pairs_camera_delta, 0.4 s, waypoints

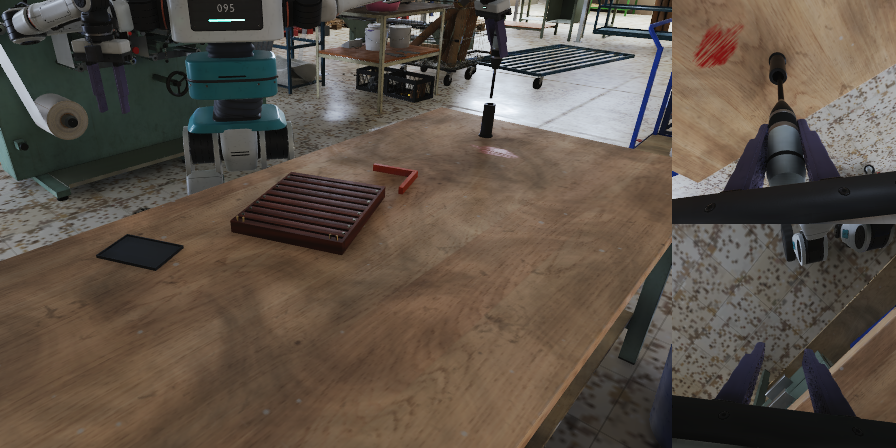R -573 -301 1303, 0 88 48, 98 8 -15, 51. L 528 -556 1630, 33 78 53, -29 -45 84, 37. Base. Camera 559, 0 -88 -47

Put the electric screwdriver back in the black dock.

R: position x=+0 y=+0 z=+0 | L: position x=-2 y=+21 z=+8 grip=-36 | base forward=+0 left=+0 turn_left=+0.0
